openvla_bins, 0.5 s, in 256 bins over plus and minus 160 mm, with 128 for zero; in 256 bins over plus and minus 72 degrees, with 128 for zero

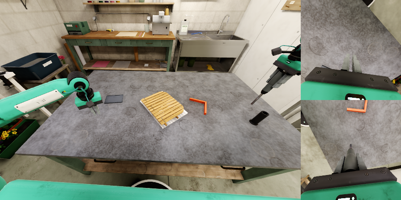R 621 -86 506, 0 72 69, 12 -69 71, 34. L -307 71 573, 0 72 69, -89 31 -33, 9. Base. Camera 599, 0 -72 -69

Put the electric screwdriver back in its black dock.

204 145 114 128 128 128 57 129 128 128 128 128 128 22 128 128 128
